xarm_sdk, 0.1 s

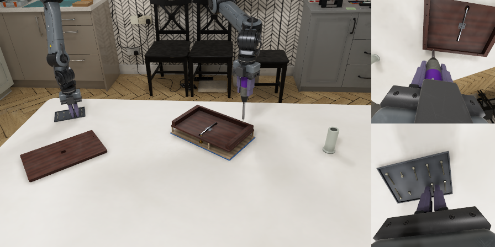R 9 -462 15, 0 0 -100, -6 100 0, 12. L 377 273 214, 0 0 -100, -83 -56 0, 35. Base. Camera 1465 -169 812, -83 15 -54, 20 98 -5
right.set_servo_cartesian([8.8, -461.7, 15.3, -179.9, 0.0, -176.6])
right.set_gripper_position(104)
left.set_servo_cartesian([377.0, 272.6, 213.8, 179.9, 0.1, -56.2])
left.set_gripper_position(317)
base.move(0.0, 0.0, 0.0)

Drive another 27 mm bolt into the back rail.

right.set_servo_cartesian([8.9, -461.5, 15.3, -180.0, 0.0, -176.7])
left.set_servo_cartesian([377.6, 273.5, 208.9, 179.9, 0.1, -56.1])
left.set_gripper_position(227)
